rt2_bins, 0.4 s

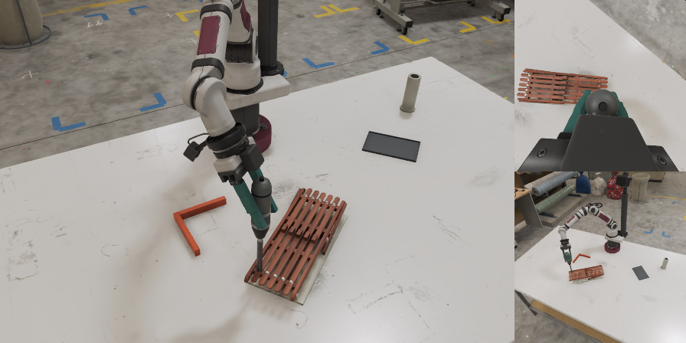R 489 -180 206, 38 27 -88, 60 -80 2, 35. Camera 1057 -483 827, -69 35 -63, 45 89 0

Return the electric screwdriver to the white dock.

0 127 125 131 132 127 130 174
